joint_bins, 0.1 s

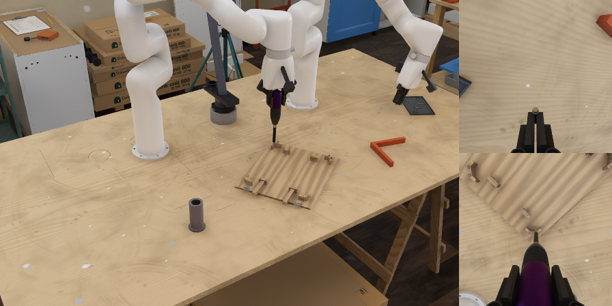R joints 31 -8 27 130 4 57 68, 279 31 197, 0 1 -100, -23 -97 -1, 35. L joints -19 4 -24 136 15 57 -41, 349 550 90, -6 -32 -95, 23 -93 30, 2. Camera 1516 -924 983, -71 45 -54, 53 85 0

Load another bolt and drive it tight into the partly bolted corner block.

128 128 128 129 128 127 128 1 132 122 133 135 133 125 116 0
